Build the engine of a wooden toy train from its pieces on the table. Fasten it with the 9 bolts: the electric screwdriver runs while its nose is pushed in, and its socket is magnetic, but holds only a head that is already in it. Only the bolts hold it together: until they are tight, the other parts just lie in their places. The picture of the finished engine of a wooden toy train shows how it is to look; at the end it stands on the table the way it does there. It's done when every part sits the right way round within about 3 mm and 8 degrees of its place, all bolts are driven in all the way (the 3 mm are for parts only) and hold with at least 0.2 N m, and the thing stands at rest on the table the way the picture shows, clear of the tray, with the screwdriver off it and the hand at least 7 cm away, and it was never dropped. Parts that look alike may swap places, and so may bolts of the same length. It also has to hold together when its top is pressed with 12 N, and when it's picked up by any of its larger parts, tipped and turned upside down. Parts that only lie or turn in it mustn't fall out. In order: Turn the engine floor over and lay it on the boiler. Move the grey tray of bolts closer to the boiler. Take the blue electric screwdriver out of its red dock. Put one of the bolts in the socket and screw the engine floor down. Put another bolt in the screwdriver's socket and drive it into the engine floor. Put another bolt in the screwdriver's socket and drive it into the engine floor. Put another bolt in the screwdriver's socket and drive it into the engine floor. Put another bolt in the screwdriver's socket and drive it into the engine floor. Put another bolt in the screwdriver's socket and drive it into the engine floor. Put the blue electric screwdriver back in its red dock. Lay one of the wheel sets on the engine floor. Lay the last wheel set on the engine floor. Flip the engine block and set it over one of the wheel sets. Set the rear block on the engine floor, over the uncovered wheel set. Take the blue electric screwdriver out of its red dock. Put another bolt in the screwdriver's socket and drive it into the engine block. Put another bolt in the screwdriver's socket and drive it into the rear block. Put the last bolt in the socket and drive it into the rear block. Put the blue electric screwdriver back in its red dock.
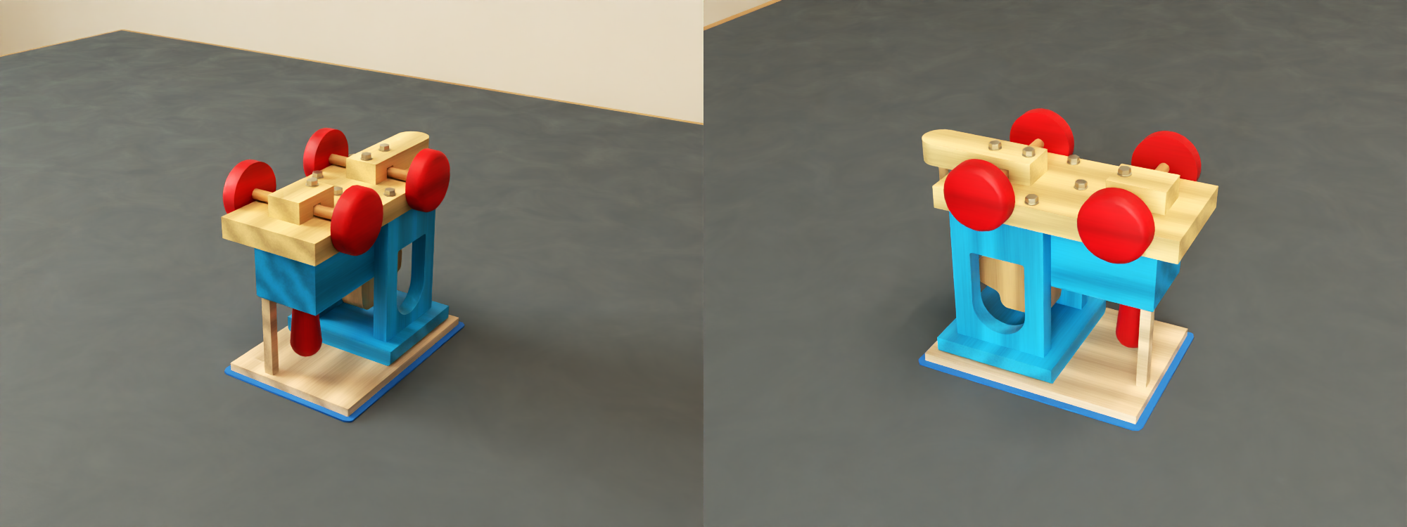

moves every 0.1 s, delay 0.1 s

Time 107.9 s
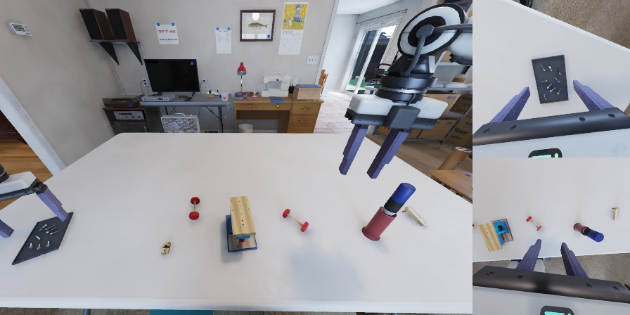C533 R578561324499600499597501475052e616503258 L346612324501600501411501455114e367545252

R549500499500505499500
R548501499500505499500
R545503500500505500500
R538504500
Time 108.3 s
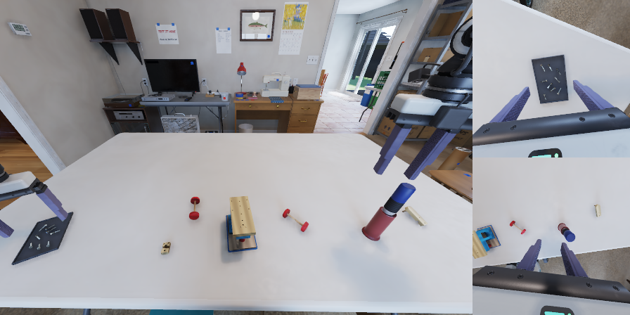C533 R599561324499600500595501468052e623509253 L346612324501600501411501455114e367545252

R526506500500502499500e504503495
R515507499
R506505500
R502504500
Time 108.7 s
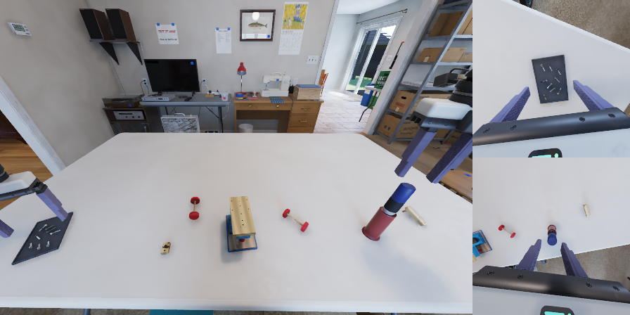C533 R609564324499600499594501465052e624511251 L346612324501600501411501455114e367545252

hold
hold
hold
hold
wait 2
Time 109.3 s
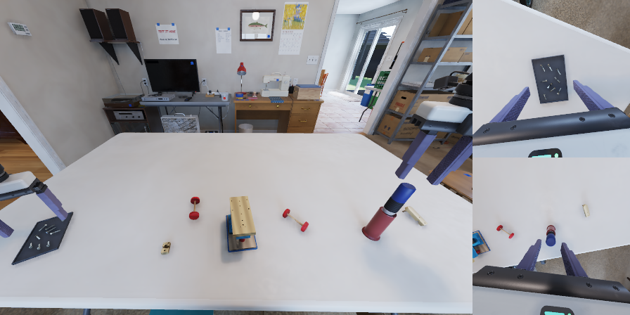C533 R609564324500600500594500465052e624511251 L346612324501600501411501455114e367545252

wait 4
L500502500
L500506499
L501512499
L501516498
L501516498500501500500
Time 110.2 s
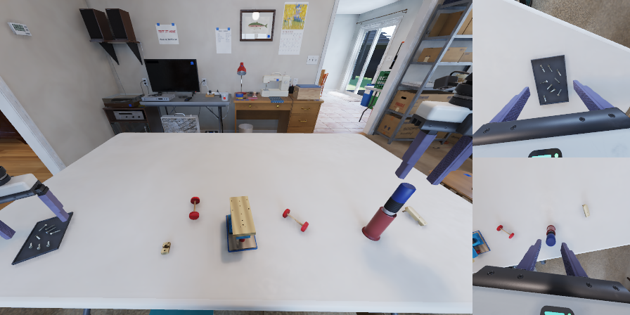C533 R609564324500600500594500465052e624511251 L346616324501600501411501455114e367546251

L500515498e500500499
Re500500501 L500512499
L500509500e500501500
L500507500
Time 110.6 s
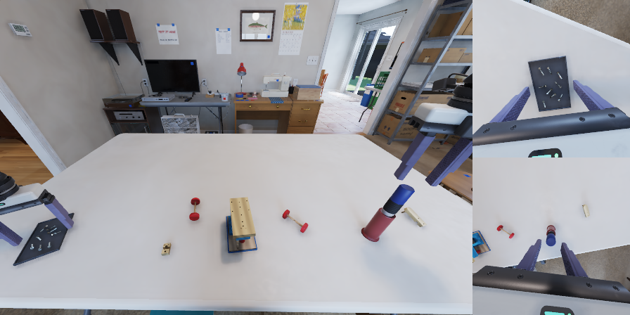C533 R609565324500600500594500465052e624511251 L346622323501600501410501455114e367548251

L500503500
L500503499
L500501500
L500500500500500500460
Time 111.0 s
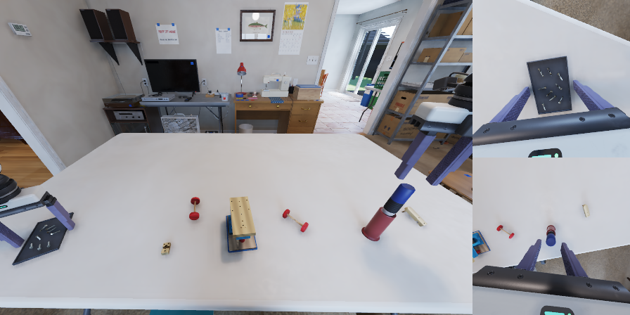C533 R609565324500600500594500465052e624511251 L346624323501600501411501455114e367548251

L500500500500500500460
L500500500500500500460
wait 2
L500500500500500500460
L500500500500500500490
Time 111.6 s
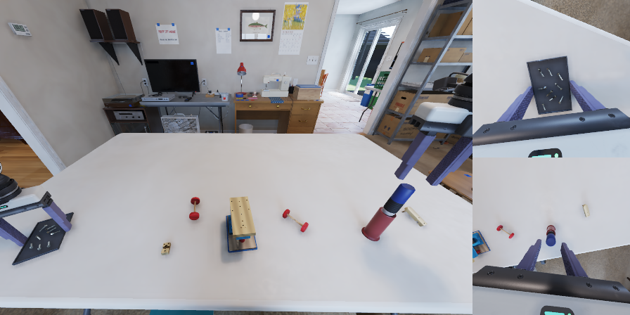C533 R609565324500600500594500465052e625511251 L346624323501600501411501455096e367548251

L500500500500500500490
L500500500500500500490
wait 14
L500499500
L500498500
L500496500
L500493500
L502490501
L506487501
L514486500
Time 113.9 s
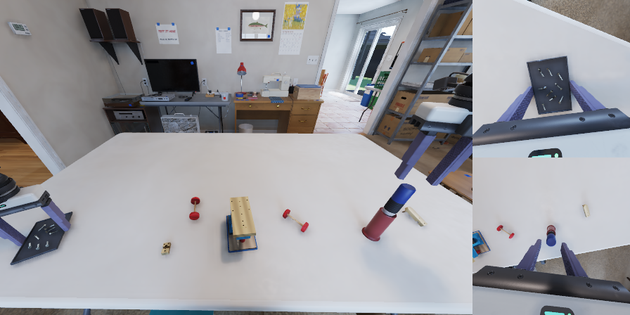C533 R610565324500600499594500465052e625511251 L347622323501600501411501455096e367547250

L522489498
L530493498
L535496497
L537497497
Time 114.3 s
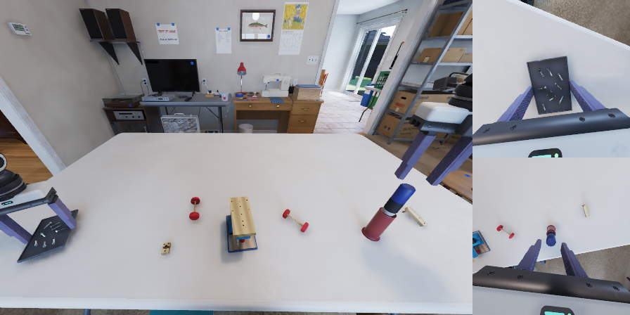C533 R610565324500600499594500465052e625511251 L357619322500600501411500455096e366546247

L537497496
L538497497
L540496498
L540496499
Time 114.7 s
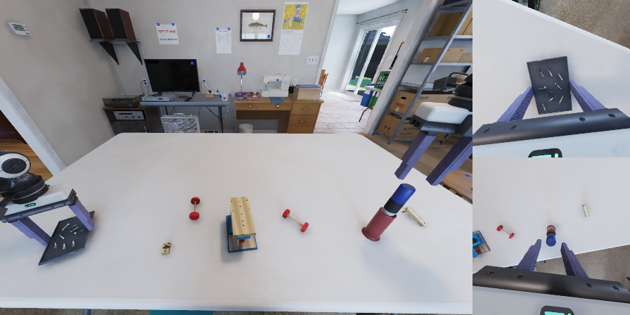C533 R610565324500600499594500465052e625511251 L374620321500600501411500455096e365547246

L539497498e502498507
L539497497
L539496497
L538497497
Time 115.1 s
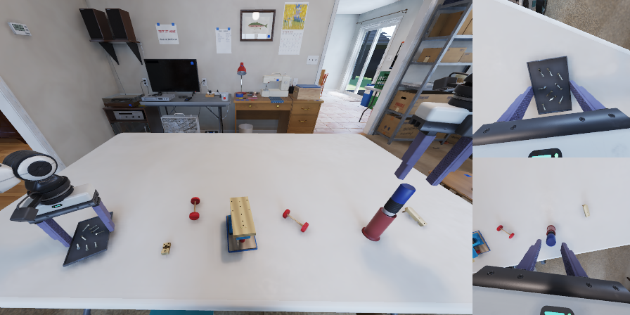C533 R609565324500600499594500465052e625511251 L391619320500600501411500455096e367547249

L537497497
L536498497
L532499498
L526500498e505500511
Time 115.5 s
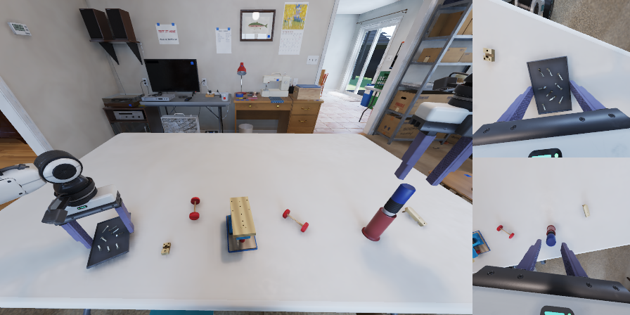C533 R609565324500600499594500465052e625511251 L409620318500600501411500455096e369549255

L518501498
L510502498
L504504499
L502504499
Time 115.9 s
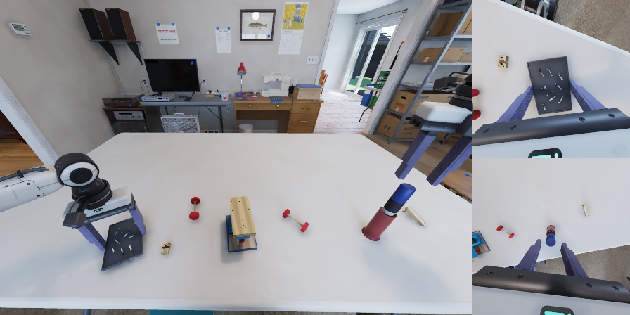C533 R609565324500600499594500465052e625511251 L414621318500600500411501455096e370549257

L501502500
L500500500
L500499500
hold
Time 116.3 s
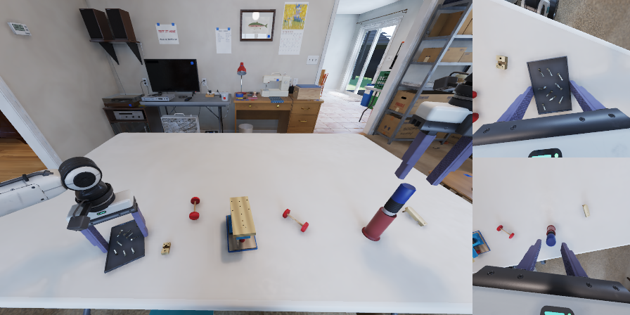C533 R609565324500600500594500465052e625511251 L414624318501600500410501455096e370549257

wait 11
L500498500
hold
L500498500499499500500
hold
hold
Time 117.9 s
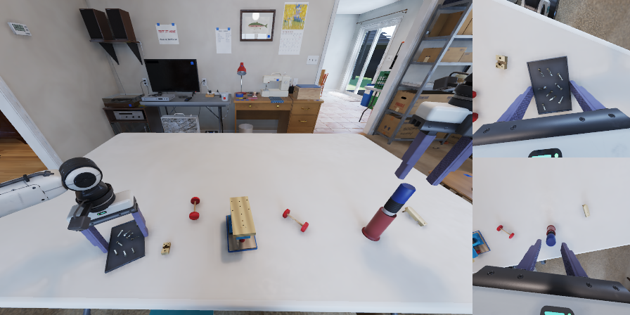C533 R609565324500600500594500465052e625511251 L414624318501600501411501455096e370549257

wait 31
L500500500500500500516
hold
hold
hold
hold
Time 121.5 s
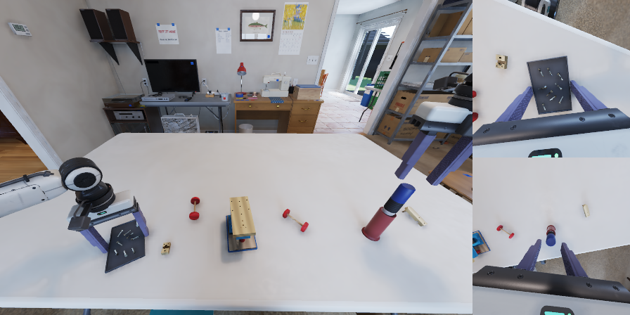C533 R609565324500600500594500465052e624511251 L414624318501600501411501455112e370549257

hold
L500500499
L500498499
L500493499
L500486500500501500500
L500483501500505500500
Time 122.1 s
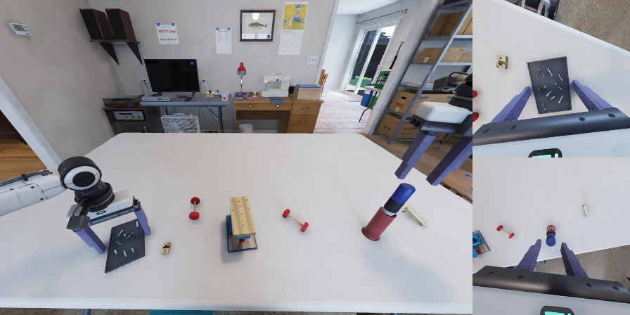C533 R609565324500600500594500465052e624511251 L414621318501600501411501455112e370549257

L501484501500510500500
L503488501500517500500
L505494501499524500500
L505498502499530500500
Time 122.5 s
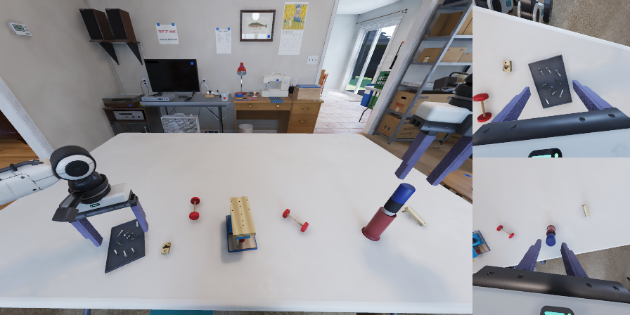C533 R609565324500600500594500465052e624511251 L415615318501600501404501474112e370547258

L505500502500533500500e502497505
L505500502500533500460
L505499503500533500460
L504500503501533500460
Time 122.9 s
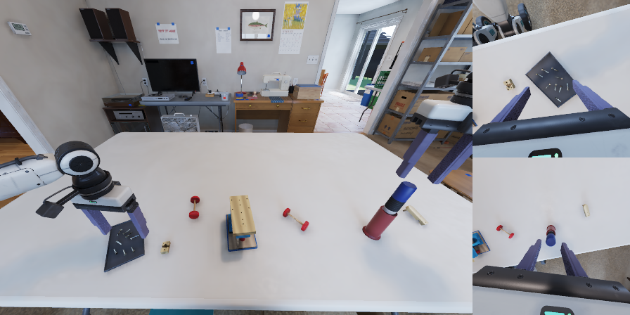C533 R609563324499600500594500465052e624510251 L417614319501600500403501523112e371545260

L504501502500534500500
L505501502500533500460
L505501502500532500460
L505500502500529500460
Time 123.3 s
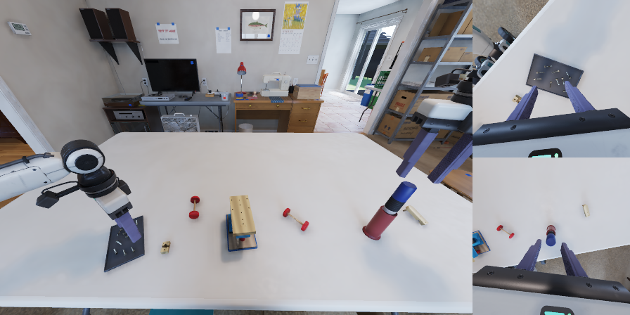C533 R609563324500600500594500465052e624510251 L419614320501600500426501567055e372546262

L505500503500524500467e503497504
L505500503500516500500
L505500503501508500500
L505502502
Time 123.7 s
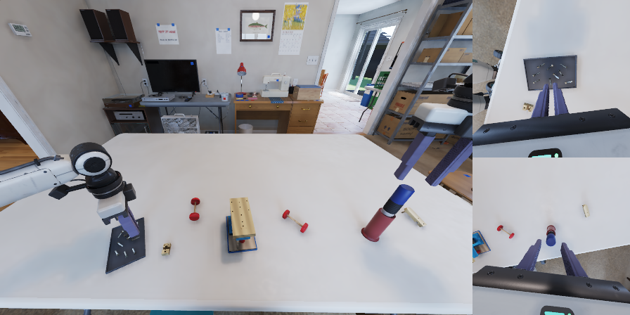C533 R609566324500600500594500465052e625512251 L421617321501600499451501587011e374548263

L505500502
L504500501500500500500
L502500501
hold
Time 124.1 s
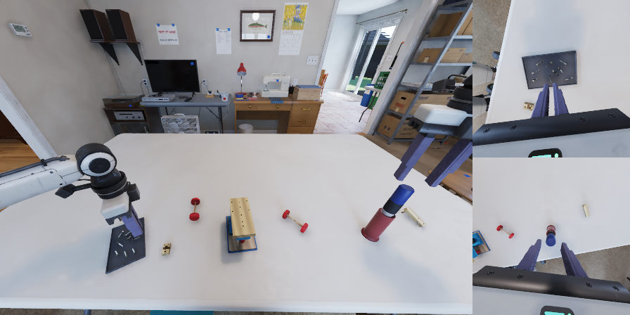C533 R609566324500600500594500465052e625511251 L423617322501600500452500588011e374548265

hold
L501499500
hold
hold
hold
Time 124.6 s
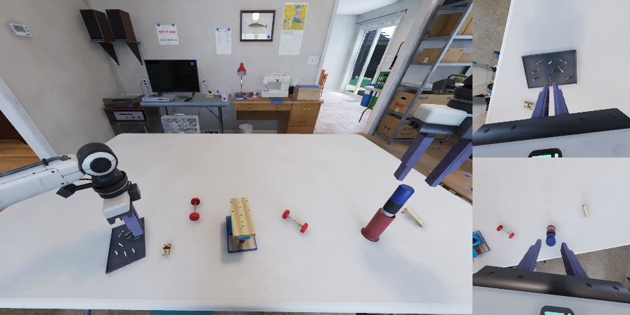C533 R609566324500600500594500465052e625511251 L423617322501600500452500587011e374548265

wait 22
R500502500
R500505500e502506502
R500510500
R499516500
R499523499
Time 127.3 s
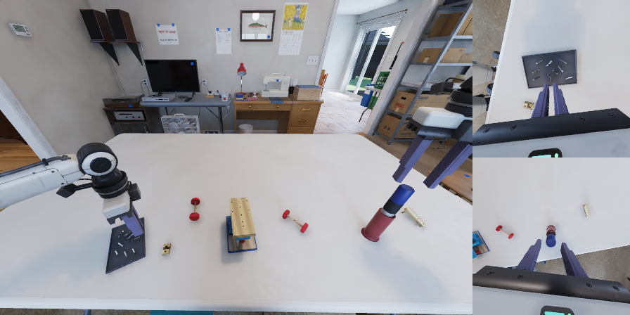C533 R609569324499600500594500465052e626514251 L423616322501600500452500587011e374548265

R499529499
R499534500e507519501
R499534500
R500531500500500500500
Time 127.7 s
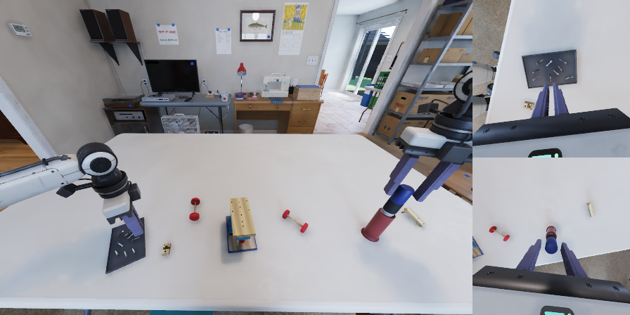C533 R609583324500600499594500465052e628521251 L424617322501600500452500587011e374548265

R500524500e503512501
R500517500
R500511501
R500506500
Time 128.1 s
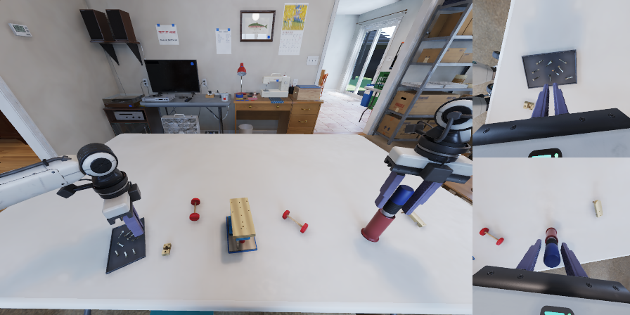C533 R609593324500600499594500465052e629525251 L423617322501600500452500587011e374548265

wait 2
R500500500500500500460
R500500500500500500460
R500500500500500500460
hold
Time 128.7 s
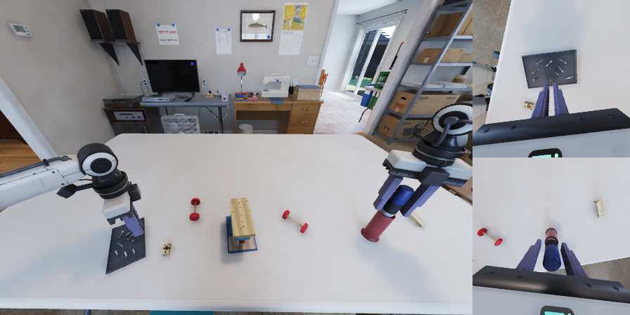C533 R609593324500600499594500465052e629525251 L424617322501600500452500587011e374548265

hold
R500500500500500500463
hold
hold
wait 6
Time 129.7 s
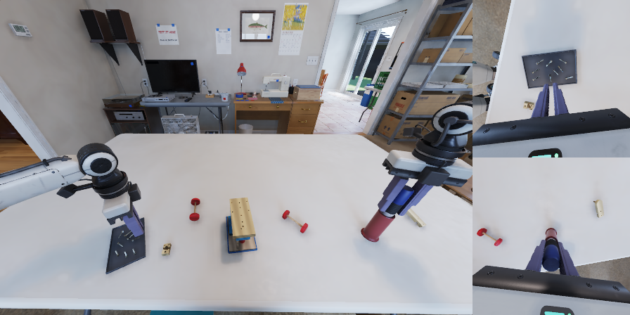C533 R609593324500600499594500465030e629525251 L423617322501600500452500587011e374548265

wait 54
R500498501 L499502500
R500494501 L498504499
R500485501 L495508498
R500476500 L494511497
R501468501 L495511498
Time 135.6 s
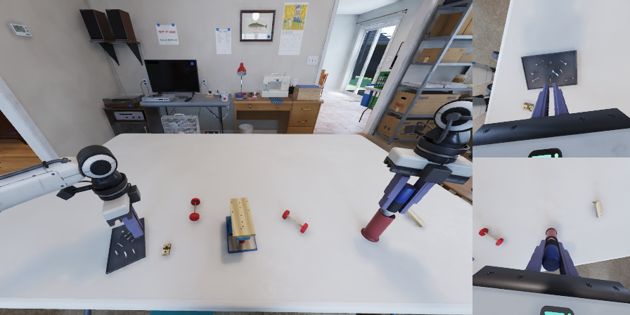C533 R609589324500600499594500465030e629524251 L422619321501600500452500587011e374549263

R501461501 L497510499
R501457500 L498508499
R500457499 L499507499
R494461498500498500500 L500505500
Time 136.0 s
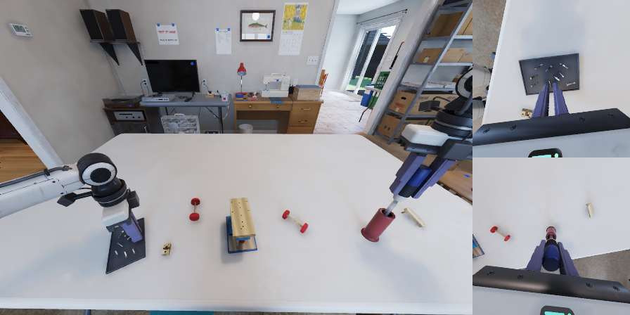C533 R609572324500600499594500465030e627519252 L421623321501600500452500587011e373551263

R486467497500496500500 L500504500
R473478495500492500500 L499503500
R462488492500489500500
R455494490499487500500
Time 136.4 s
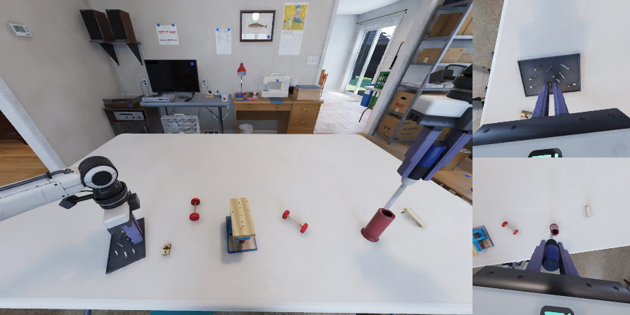C533 R601560322500600500597500474030e624514254 L421625321501600500452500588011e373551263

R452496490499486500500e491489507
R451497490500485500500
R451496490500485500500
R451496489500486501500
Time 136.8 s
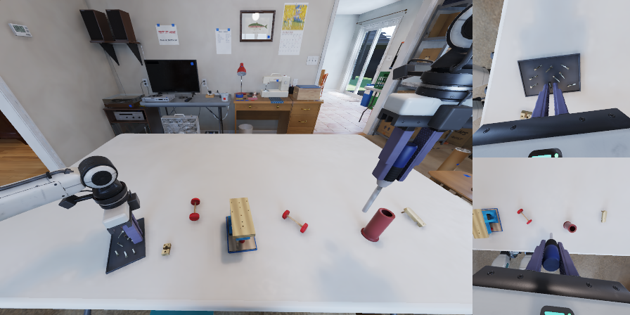C533 R577558317501600499600499498030e620510258 L421625321501600500452500588011e373551263

R451496489500486501500
R452496490500486501500e481486513
R451497491499486501500
R451498491500486500500
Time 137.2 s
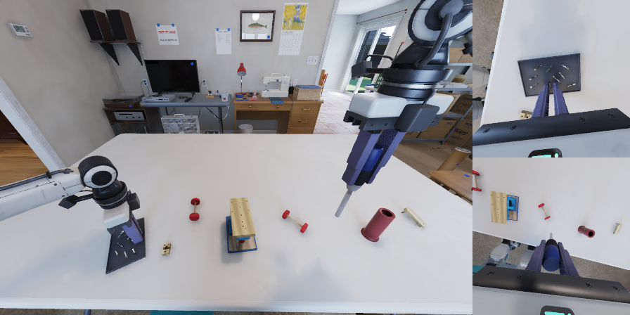C533 R558557313501600499599499517030e612504265 L421624321501600500452500588011e373551263

R451498491500485500500
R452497490500485501500
R453495490500486501500e472487514
R454495490500486500500
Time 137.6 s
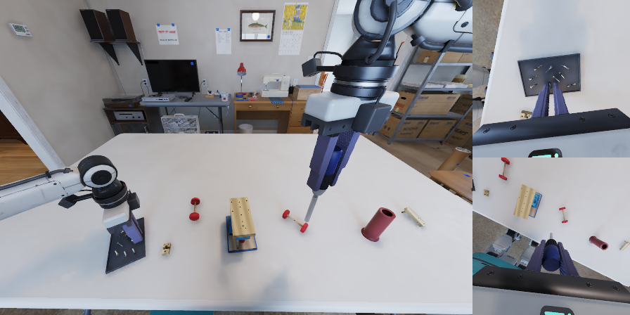C533 R537556308501600499592499539030e600498272 L421624321501600500452500588011e373551263

R454495491500486500500
R453497490500486501500
R453497490500486501500
R453496489500486500500e462492509
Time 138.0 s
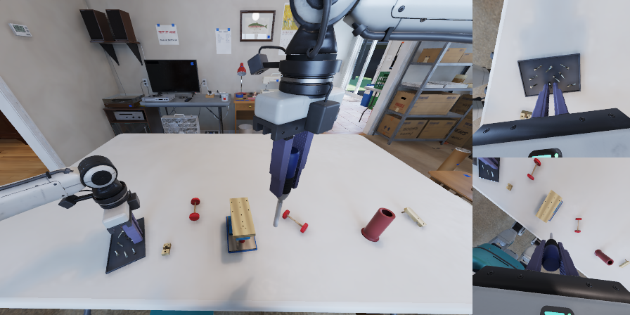C533 R517554304501600499582499558030e584495278 L421624321501600500452500588011e373551263

R453495489500486500500
R461496491500488501500
R472497494500492501500
R485498497500496501500
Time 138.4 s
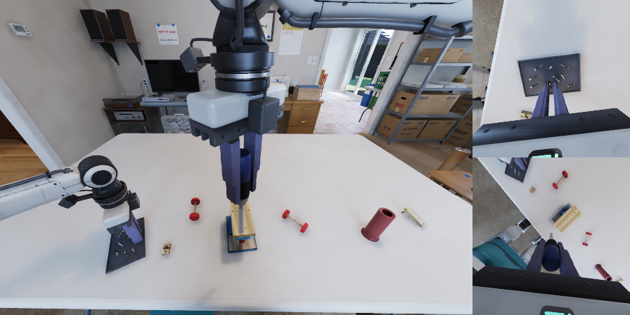C533 R499553300502600499569499572030e569493281 L421624321501600500452500588011e373551263

hold
R499499500
R500499501500500500500
L499501500500500500489
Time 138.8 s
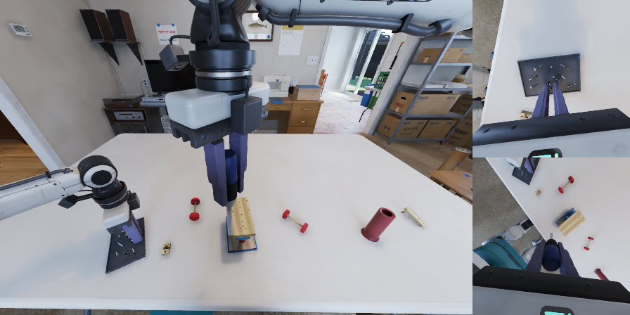C533 R496552299501600500567500574030e568493281 L421624321501600500452500588011e373551263

hold
hold
L500502500
hold
